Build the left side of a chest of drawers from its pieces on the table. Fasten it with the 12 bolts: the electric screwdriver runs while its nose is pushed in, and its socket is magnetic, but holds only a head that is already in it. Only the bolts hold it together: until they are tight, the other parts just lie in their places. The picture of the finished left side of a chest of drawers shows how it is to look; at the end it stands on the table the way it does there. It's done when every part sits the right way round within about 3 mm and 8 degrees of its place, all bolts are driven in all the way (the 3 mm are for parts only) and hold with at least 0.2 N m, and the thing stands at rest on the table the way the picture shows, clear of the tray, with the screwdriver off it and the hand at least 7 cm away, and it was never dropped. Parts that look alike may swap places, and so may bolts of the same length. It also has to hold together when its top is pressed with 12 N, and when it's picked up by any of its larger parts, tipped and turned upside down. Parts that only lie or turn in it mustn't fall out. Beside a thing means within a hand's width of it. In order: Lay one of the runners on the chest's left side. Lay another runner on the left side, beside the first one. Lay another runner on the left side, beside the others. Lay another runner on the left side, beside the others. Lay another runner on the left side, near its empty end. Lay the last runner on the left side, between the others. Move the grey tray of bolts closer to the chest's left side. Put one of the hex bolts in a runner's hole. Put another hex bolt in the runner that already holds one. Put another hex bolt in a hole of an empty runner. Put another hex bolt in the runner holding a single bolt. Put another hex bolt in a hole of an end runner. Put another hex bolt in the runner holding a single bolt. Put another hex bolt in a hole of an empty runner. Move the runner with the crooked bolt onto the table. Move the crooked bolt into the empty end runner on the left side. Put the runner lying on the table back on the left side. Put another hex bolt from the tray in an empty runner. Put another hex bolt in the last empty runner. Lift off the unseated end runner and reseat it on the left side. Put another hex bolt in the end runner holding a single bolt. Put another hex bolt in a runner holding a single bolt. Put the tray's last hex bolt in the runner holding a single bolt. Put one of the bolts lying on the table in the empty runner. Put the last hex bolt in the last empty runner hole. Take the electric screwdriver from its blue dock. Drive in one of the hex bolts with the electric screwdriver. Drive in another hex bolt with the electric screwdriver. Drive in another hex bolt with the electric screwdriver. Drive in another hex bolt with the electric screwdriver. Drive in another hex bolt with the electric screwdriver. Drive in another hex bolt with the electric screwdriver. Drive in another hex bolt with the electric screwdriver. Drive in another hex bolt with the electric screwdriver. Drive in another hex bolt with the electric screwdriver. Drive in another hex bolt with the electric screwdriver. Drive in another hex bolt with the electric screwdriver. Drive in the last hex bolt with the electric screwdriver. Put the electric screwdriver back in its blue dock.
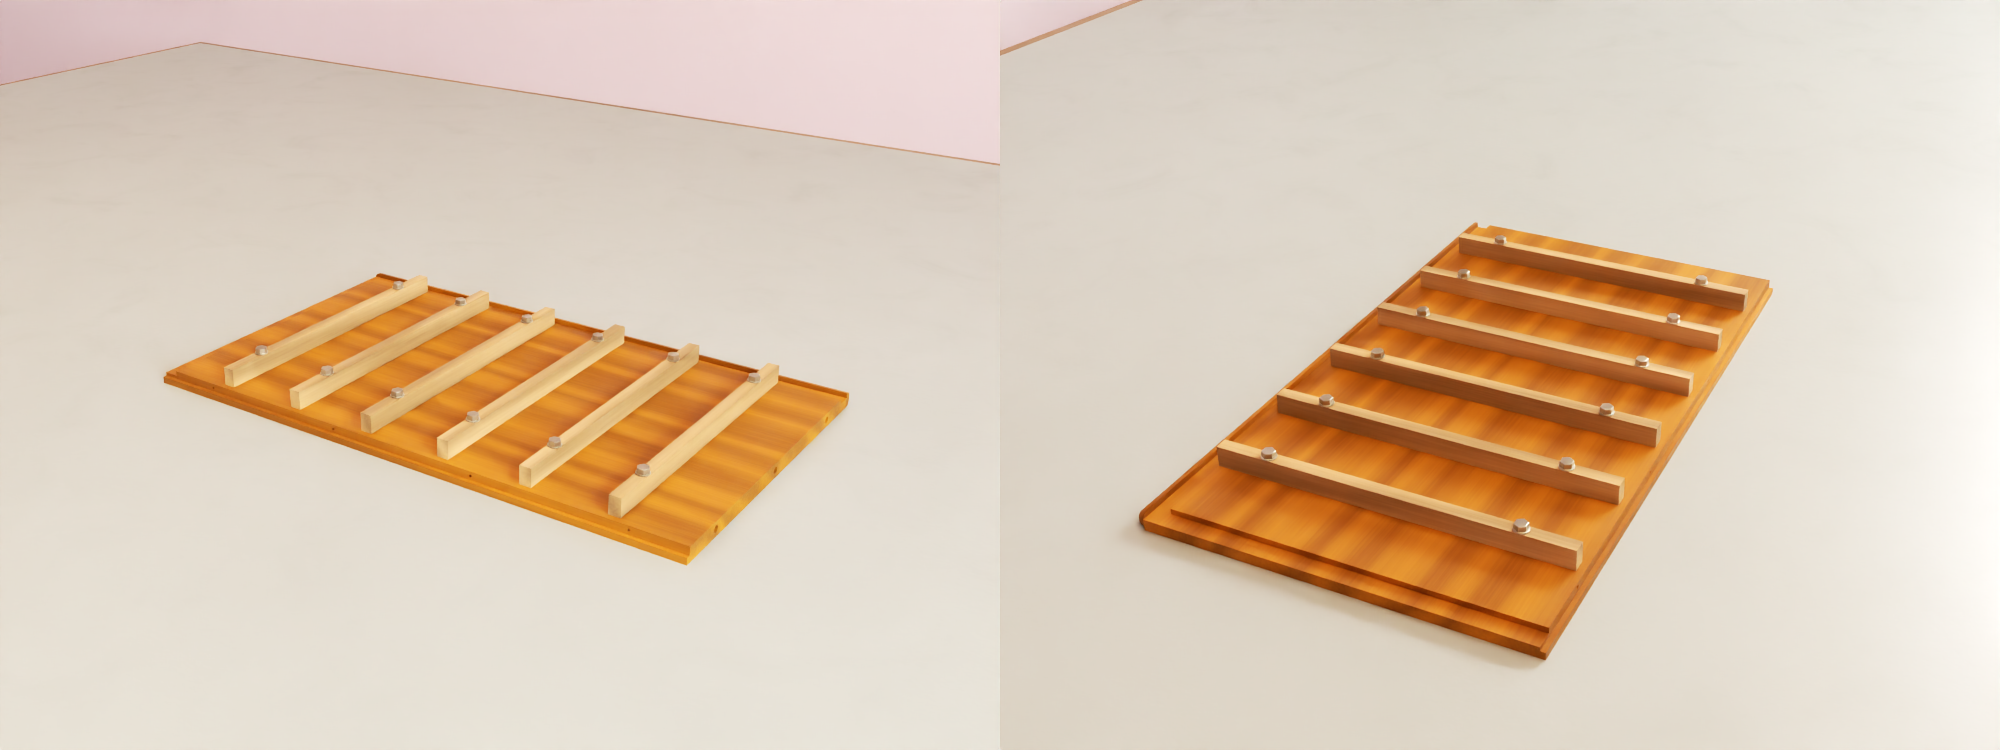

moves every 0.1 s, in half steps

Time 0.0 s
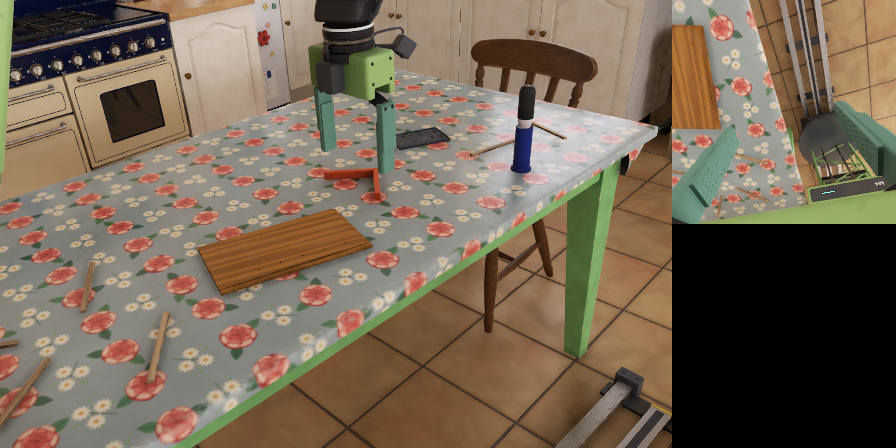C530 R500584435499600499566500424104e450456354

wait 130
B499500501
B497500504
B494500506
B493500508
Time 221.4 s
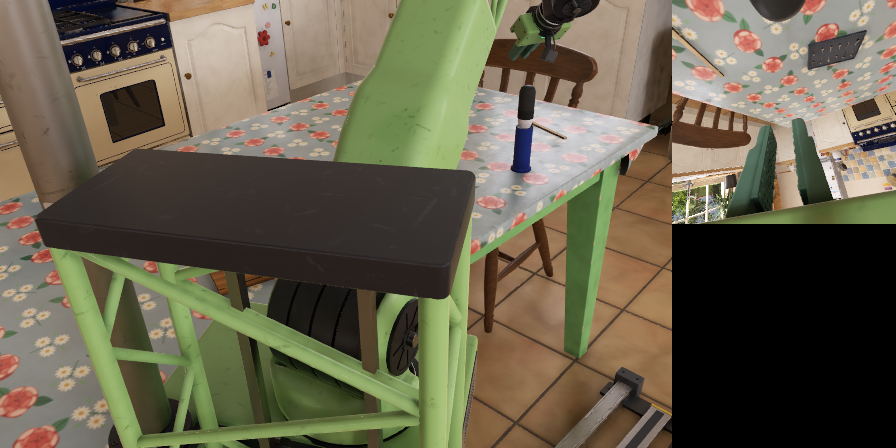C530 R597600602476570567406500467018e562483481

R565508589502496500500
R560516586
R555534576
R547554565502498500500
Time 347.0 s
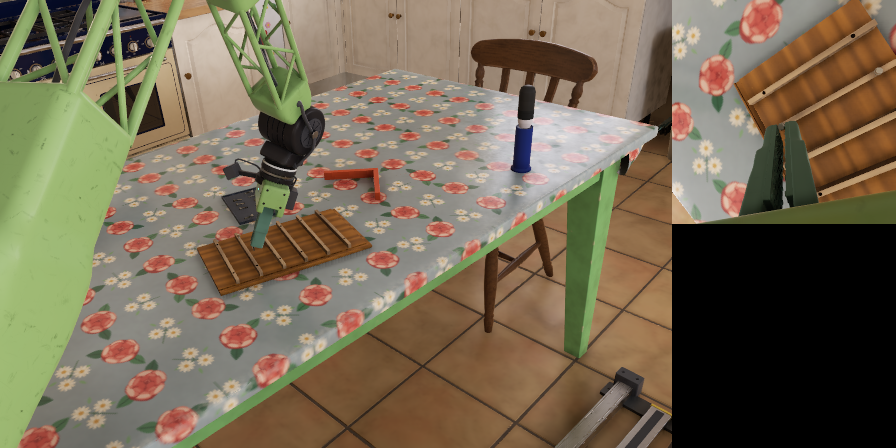C530 R449650484462590480485515598006e455495437

R504522485496502511500
R501520492
R500516498
R500510500
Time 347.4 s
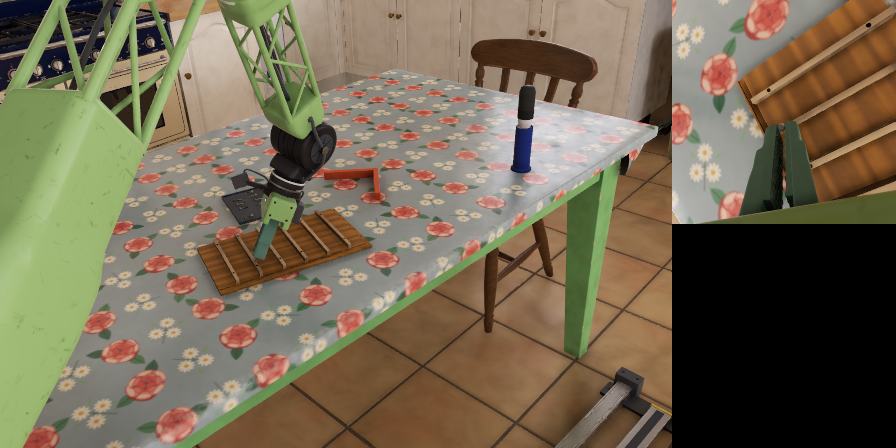C530 R449654482457588479485516598006e458498439

hold
R500504500
R500502500
hold
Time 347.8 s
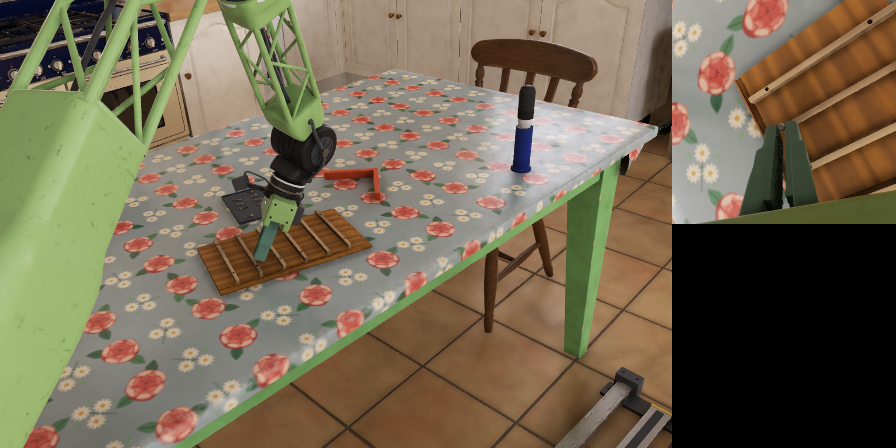C530 R450655482457588479485516598006e459499439

hold
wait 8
R500502500
R500504500
R500506500
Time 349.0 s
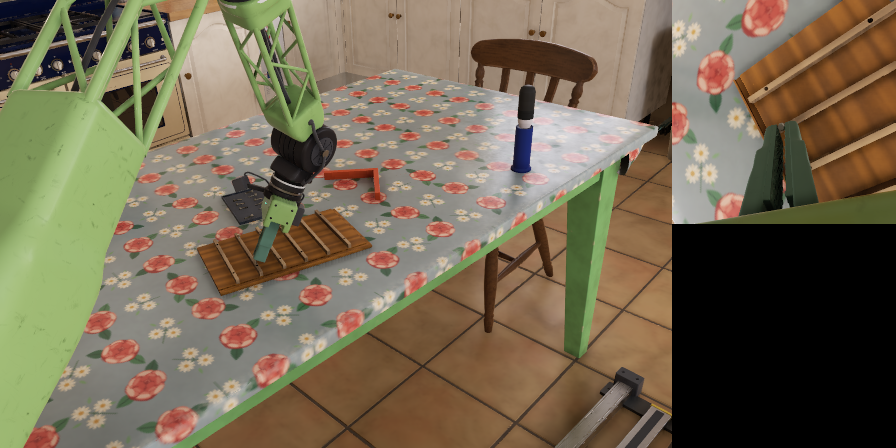C530 R450655482457588479485516598006e459499440

R500506500
R500506500
R500506500
R500506500
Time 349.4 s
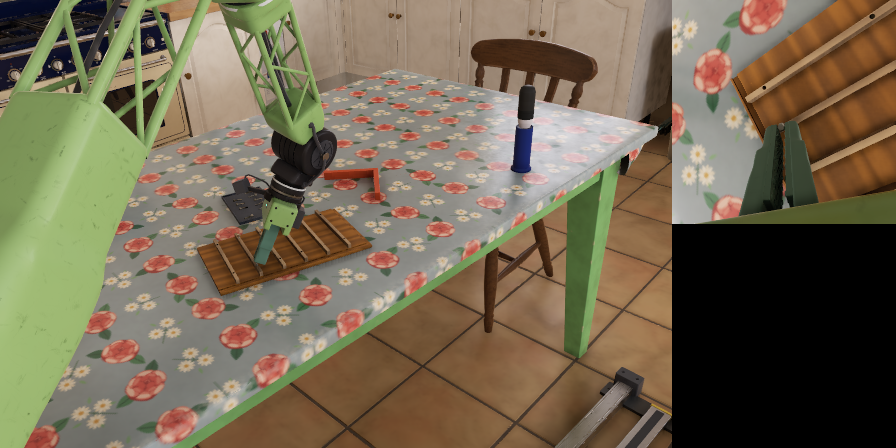C530 R450657482457588479485516598006e459500440

R500506500
R500506500
R502506500
R502506500
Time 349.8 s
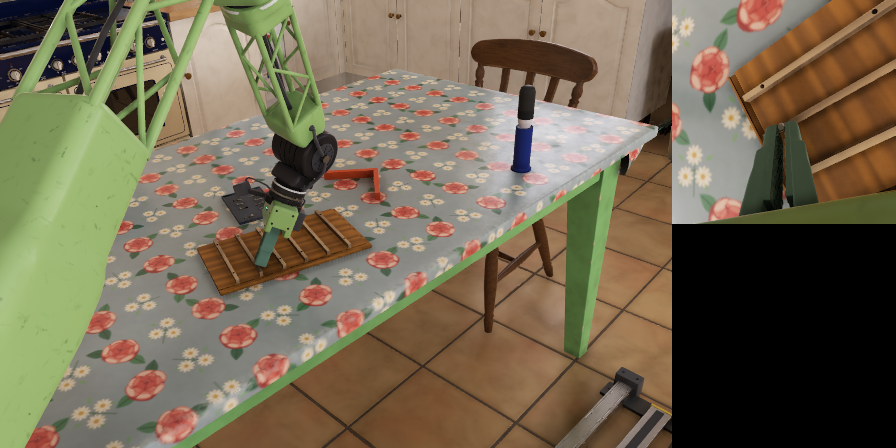C530 R450658482457588479485516597006e459501441

R502506500
R500508500
R500508500
R500510500
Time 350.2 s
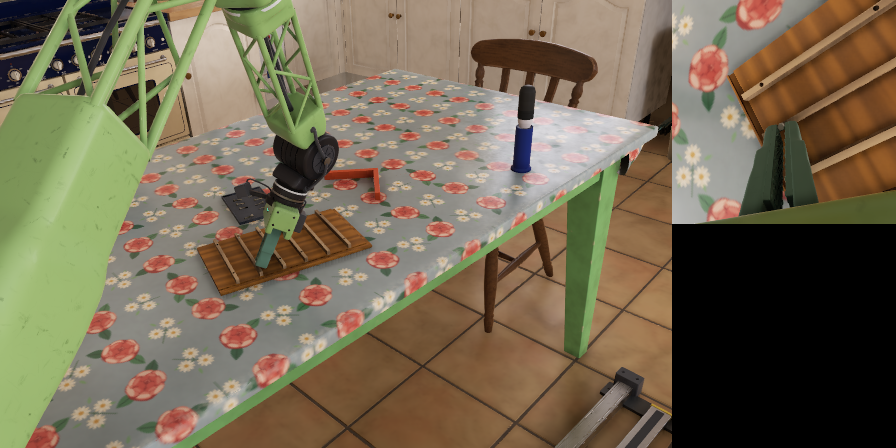C530 R450659481457588479485516597006e460502441

hold
R500508500
hold
hold
R500506500
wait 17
R500504500
R500502500
R500500500
hold
hold
hold
hold
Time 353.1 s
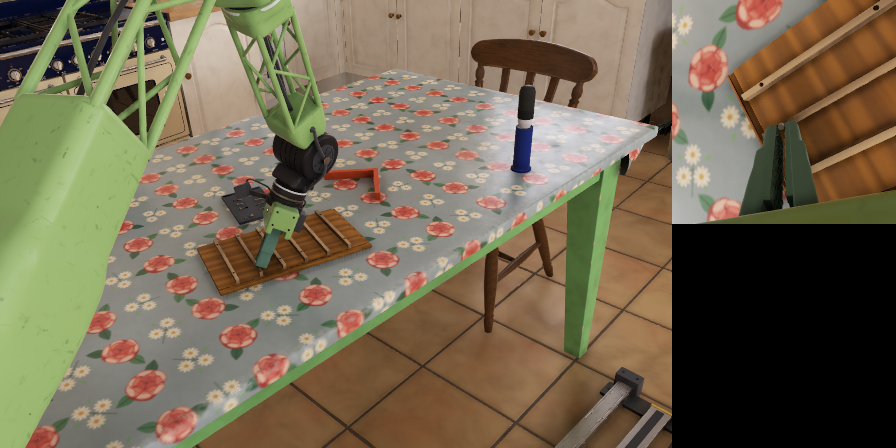C530 R450659481457588479485516598006e459502441

R500500500500500500514
R500500500500500500506
hold
hold
